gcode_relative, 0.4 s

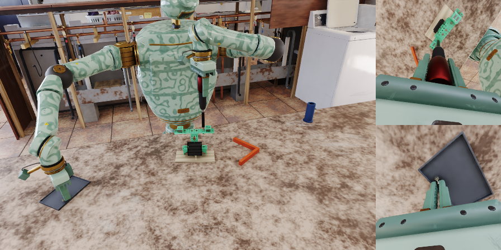R 550 -497 782, 0 1 -100, -88 -48 0, 6. L 416 34 1050, 1 0 -100, -98 -19 -1, 36. Base. Camera 1249 -181 1392, -86 16 -49, 21 98 -5

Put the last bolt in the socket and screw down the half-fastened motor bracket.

T1 G91 G1 X3.5 Y-7.4 Z-2.1 A0.0 B0.0 C0.2 S7.8
T2 G91 G1 X0.0 Y0.0 Z0.0 A0.0 B0.0 C0.0 S0.0
